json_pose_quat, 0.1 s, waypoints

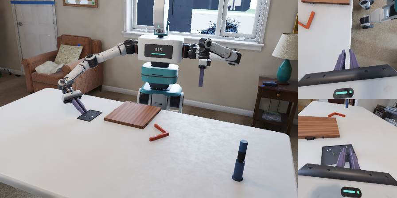R 581 -389 36, 41 76 -50, 88 -47 0, 14. L 390 320 235, 0 0 -100, -100 0 0, 16. Base. Camera 2025 326 767, -91 -19 -37, -21 98 3
{"right": {"position": [0.581, -0.389, 0.036], "rotation": [0.257, -0.744, -0.446, -0.426], "gripper": 0.014}, "left": {"position": [0.390, 0.320, 0.235], "rotation": [0.000, 0.707, -0.707, 0.002], "gripper": 0.016}, "base": [0.000, 0.000, 0.000]}

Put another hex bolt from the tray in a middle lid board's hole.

{"right": {"position": [0.590, -0.367, 0.034], "rotation": [0.254, -0.744, -0.448, -0.426]}, "left": {"position": [0.389, 0.320, 0.235]}}
